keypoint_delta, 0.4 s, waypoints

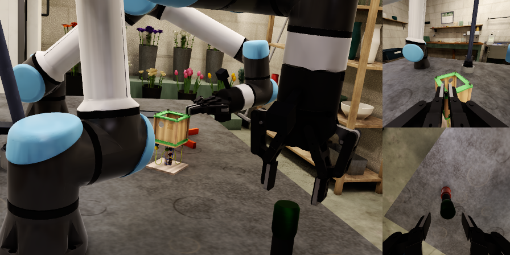R 154 208 551, 0 100 0, -83 0 55, 59. L 37 274 1208, -79 14 -60, -61 1 80, 6. Camera 439, 3 26 97, 100 -10 0

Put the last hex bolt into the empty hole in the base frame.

R500500500 L501502501503501495495501504
